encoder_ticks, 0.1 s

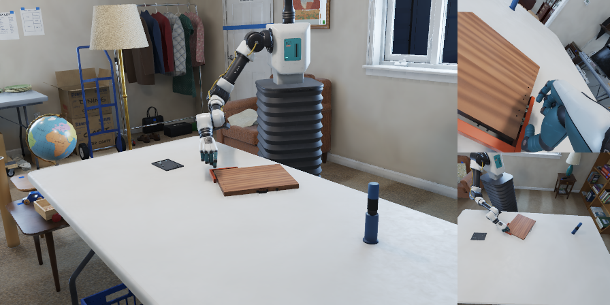R joints -1 37 85 45 -41 -10, 456 -458 47, 12 1 -99, 99 7 12, 29, tips 16 16 107, 16 78 108, 7 44 74, -10 41 66, -21 39 59. Torso joints 420. Base. Camera 2347 -584 692, -95 10 -29, 12 99 -4
2036,2473,3016,2556,1580,1930,29,16,16,107,16,78,108,7,44,74,-10,41,66,-21,39,59,420,0,0,2048

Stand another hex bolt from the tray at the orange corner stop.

2052,2458,2984,2565,1587,1897,29,16,16,107,16,78,108,7,43,73,-10,41,66,-21,39,59,420,0,0,2048
